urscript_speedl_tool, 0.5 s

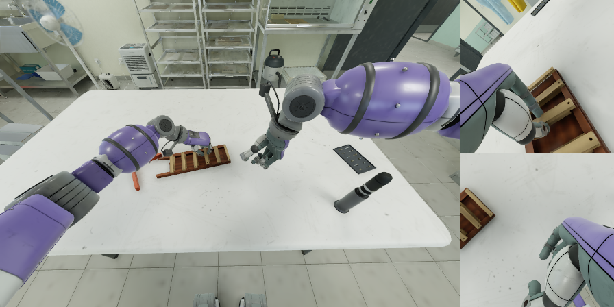R 49 357 263, -71 66 -26, 56 74 36, 22, tips 17 21 106, 17 72 107, 7 44 74, -10 40 66. L -109 510 431, 7 98 16, -96 12 -26, 2, tips 16 -34 124, 17 -58 125, 6 -45 63, -10 -43 56. Base. Head 0 50. Camera 1307, 0 77 64, 100 0 0

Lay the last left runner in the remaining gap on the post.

speedl(in_tool([0.000, 0.000, 0.000, 0.00, 0.00, 0.00]), a=5) # right
rq_move(196) # right
set_thumb([0.000, 0.000, 0.000]) # right
set_index([0.000, 0.000, 0.000]) # right
set_middle([0.000, 0.000, 0.000]) # right
set_ring([0.000, 0.000, 0.000]) # right
speedl(in_tool([0.005, 0.004, 0.011, -0.01, 0.12, -0.01]), a=5) # left
rq_move(255) # left
set_thumb([0.000, 0.000, 0.000]) # left
set_index([0.000, 0.000, 0.000]) # left
set_middle([0.000, 0.000, 0.000]) # left
set_ring([0.000, 0.000, 0.000]) # left
set_base([0.000, 0.000, 0.000])
set_head([0.00, 0.00])
